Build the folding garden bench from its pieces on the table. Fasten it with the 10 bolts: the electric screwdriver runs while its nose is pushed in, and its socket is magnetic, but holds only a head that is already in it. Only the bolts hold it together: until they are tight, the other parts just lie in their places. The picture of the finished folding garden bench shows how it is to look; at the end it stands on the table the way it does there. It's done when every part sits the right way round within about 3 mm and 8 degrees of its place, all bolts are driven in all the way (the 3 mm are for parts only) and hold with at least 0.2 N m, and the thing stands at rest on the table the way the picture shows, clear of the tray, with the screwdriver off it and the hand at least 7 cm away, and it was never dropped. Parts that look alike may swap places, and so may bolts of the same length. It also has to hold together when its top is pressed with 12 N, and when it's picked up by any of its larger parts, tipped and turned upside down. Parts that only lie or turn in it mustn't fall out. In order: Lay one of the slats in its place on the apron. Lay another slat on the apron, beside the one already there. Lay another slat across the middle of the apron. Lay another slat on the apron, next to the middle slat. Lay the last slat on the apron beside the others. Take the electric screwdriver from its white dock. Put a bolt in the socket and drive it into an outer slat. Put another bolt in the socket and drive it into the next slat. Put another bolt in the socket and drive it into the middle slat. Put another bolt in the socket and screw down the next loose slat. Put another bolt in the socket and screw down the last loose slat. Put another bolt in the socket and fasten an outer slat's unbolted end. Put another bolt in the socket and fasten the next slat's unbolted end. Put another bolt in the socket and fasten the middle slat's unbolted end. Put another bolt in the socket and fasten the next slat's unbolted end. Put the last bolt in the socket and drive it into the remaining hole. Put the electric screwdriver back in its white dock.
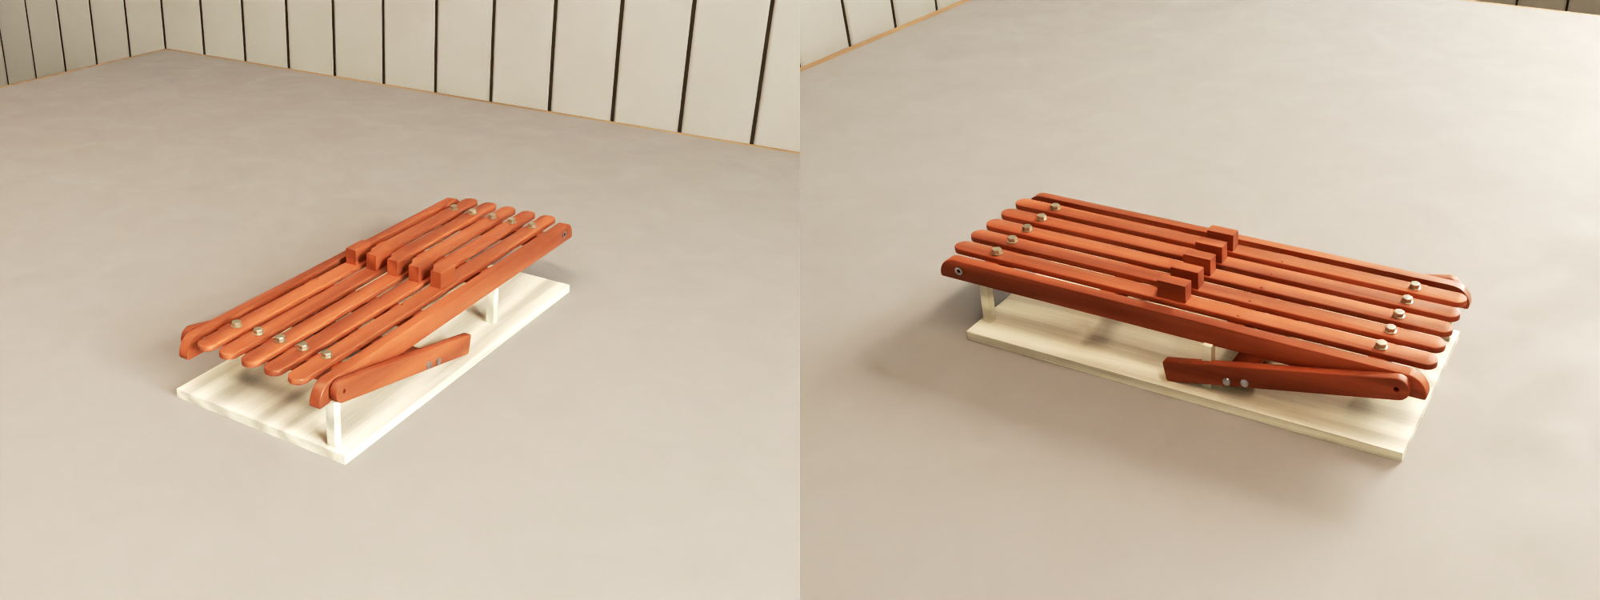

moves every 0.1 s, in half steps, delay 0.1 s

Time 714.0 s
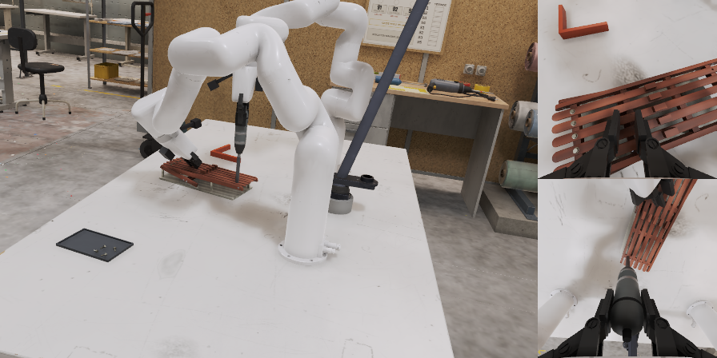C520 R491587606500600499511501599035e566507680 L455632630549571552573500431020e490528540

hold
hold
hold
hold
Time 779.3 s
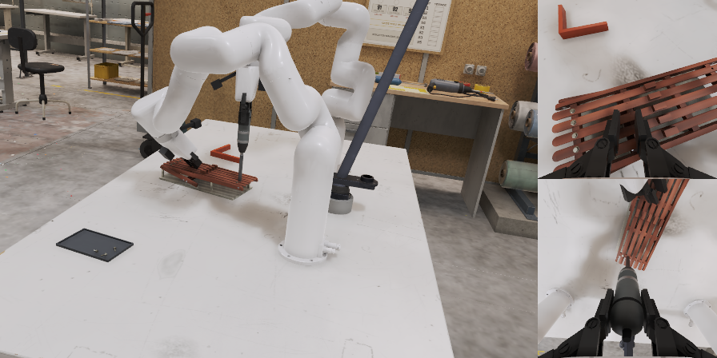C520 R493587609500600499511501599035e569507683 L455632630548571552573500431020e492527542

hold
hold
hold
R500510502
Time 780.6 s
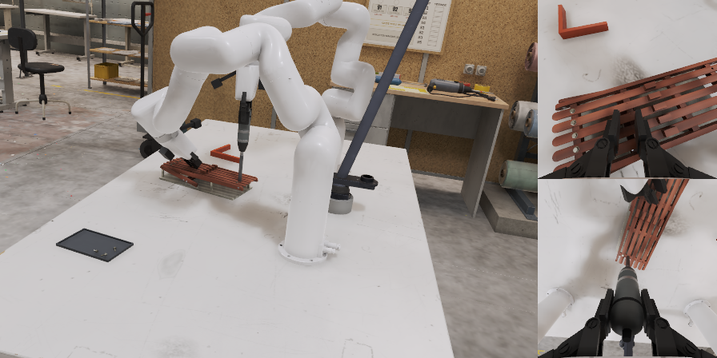C520 R494586610500600498511502599035e570507684 L455632630548571552573500431020e492527542

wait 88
R500498500
R500492500
R500488500
R500486498 L503508495
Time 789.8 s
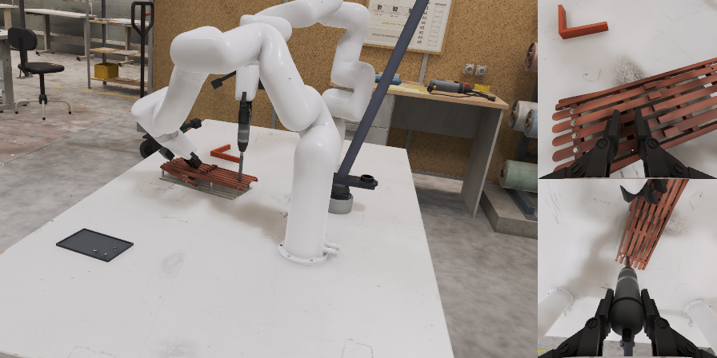C520 R494586610500600498511502599035e570507684 L455632630548571552573500431020e492527542

L503502495
R500498500 L503490494498498500500e512490502
L499478494498494500500
L491464495497486505500
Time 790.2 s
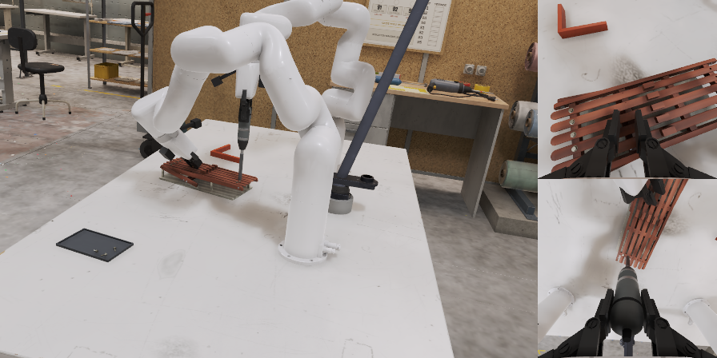C520 R493585609500600499511501599035e569507684 L456631629548571552574500432020e494525542

L486466490495478505500
L484470486493472505500
L481478482489466506500
L479482479489464508500
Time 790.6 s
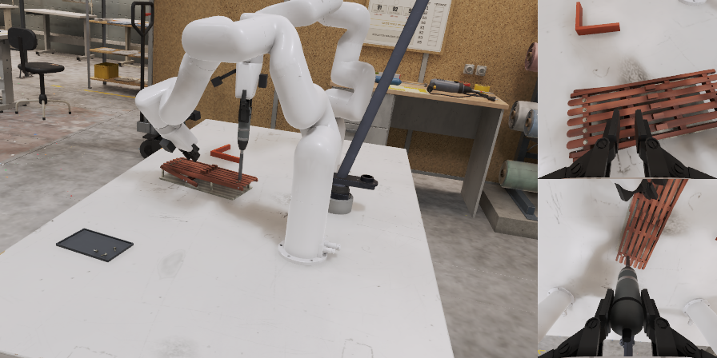C520 R493585610500600498511501599035e569507684 L452623626534576556586499449020e502519539

L478486475489464508489
L476490469487464506500
L478490471486464504500
L480492470488464504500
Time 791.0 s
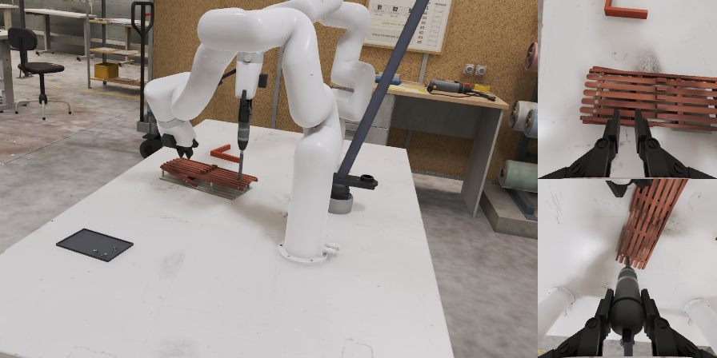C520 R493585610500600499511501599035e569507684 L447621620516582555596499473008e510514537

L479492466488464504500
L481494466486464502500
L481496466486464502500
L482498468486464500500
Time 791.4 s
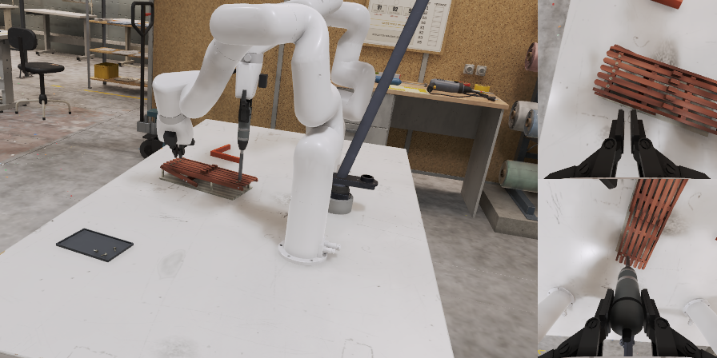C520 R493585610500600499511501599035e569507684 L443619613501587550600500500008e517512536

L479498464486462500500
L481498466486462498500
L483496466488464498500
L483498466488464498500
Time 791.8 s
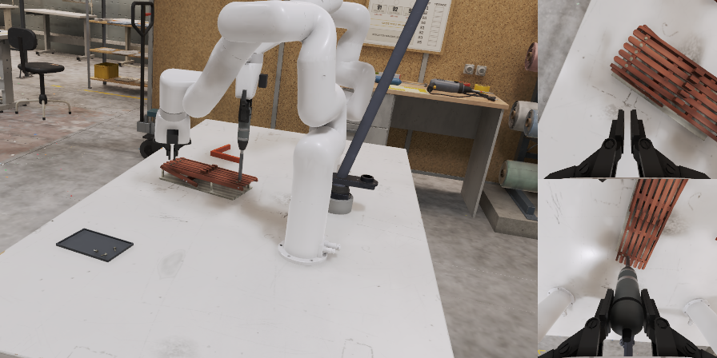C520 R493585610500600499511501599035e569507684 L439619606489591540596499527008e520510535

R500496500 L485498466487464496500
R500494500 L485498466487464496500
R500488500 L482498460489462493500
R500476498498500500500 L485500462489464493500
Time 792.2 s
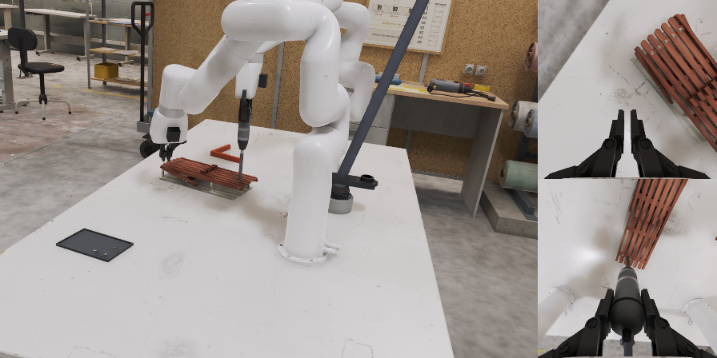C520 R493584610500600499511501599035e570507684 L436619598484595528586499552008e522510534

R497466496494500501500 L485498464489464493500
R491458495486500502500 L487500465489464491500
R487456494480500503500 L485500464491464491500
R483456490472500504500 L485500464491464491500
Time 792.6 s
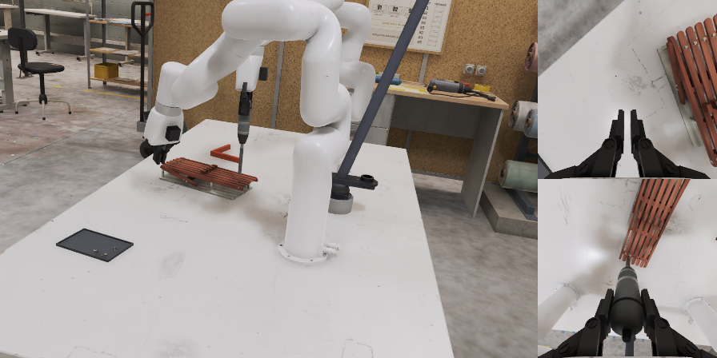C520 R492578609499600492511508599035e572507687 L433619591483597517571500570008e522510534

R480462485466500503500 L489502465492464489500
R474468485462500503500 L487500465492462489500
R469468482462500505500 L487500463492462489500
R469470480462500505500 L489502465492464487500
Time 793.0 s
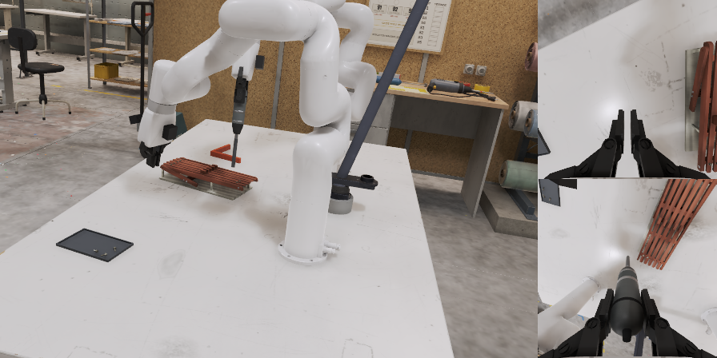C520 R487569605497594465510535593035e574507691 L430619583487599507547500588008e520510534

R467470480462500505500 L489504463494464487500
R463472479464500505500 L489502463496464488500
R460474473468500504500 L489502463496464488500
R451474468474500503500 L489502463496464486500
